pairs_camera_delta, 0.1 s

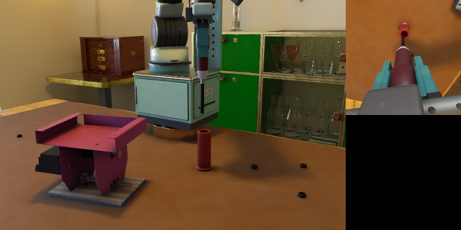R 80 -169 931, 2 97 25, 12 -25 96, 36. Camera 417, -2 -97 -26

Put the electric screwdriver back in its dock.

position x=+6 y=+27 z=+10 rotation rx=+0.1 ry=+0.0 rz=+0.0 grip=-9
